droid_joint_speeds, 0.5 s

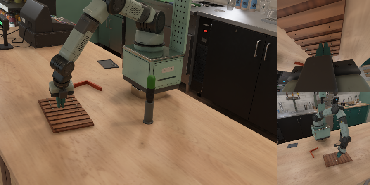R joints -24 62 -17 88 -4 40 -62, 510 18 59, -6 -32 -94, 98 -18 0, 6. Camera 1018 1282 736, -54 -73 -41, -82 57 6

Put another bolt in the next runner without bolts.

[-0.09, 0.22, -0.06, -0.40, -0.06, 0.30, 0.10, 1.00]
